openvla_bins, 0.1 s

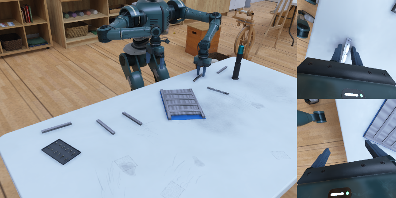R 38 -216 1701, -2 86 50, 68 38 -63, 110. L 361 -172 1903, -2 87 50, 84 29 -46, 29. Base. Camera 1575, 3 -86 -50

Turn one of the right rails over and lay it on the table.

128 128 128 128 128 128 255 128 129 127 128 128 128 67 128 128 128
